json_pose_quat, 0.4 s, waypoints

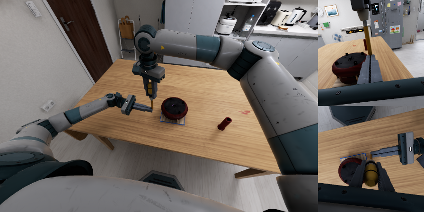R 508 136 1044, 1 0 -100, 35 94 0, 29. L 508 147 910, 0 -99 -12, -100 0 0, 2. Base. Camera 130 18 1439, 61 13 -78, 20 -98 0
{"right": {"position": [0.508, 0.136, 1.044], "rotation": [0.005, 0.175, 0.985, -0.001], "gripper": 0.029}, "left": {"position": [0.508, 0.147, 0.910], "rotation": [0.468, 0.529, -0.529, 0.470], "gripper": 0.002}, "base": [0.000, 0.000, 0.000]}

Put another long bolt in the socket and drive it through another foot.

{"right": {"position": [0.508, 0.137, 1.037], "rotation": [0.000, 0.177, 0.984, 0.004], "gripper": 0.019}, "left": {"position": [0.508, 0.148, 0.910], "rotation": [0.470, 0.528, -0.527, 0.472], "gripper": 0.000}}
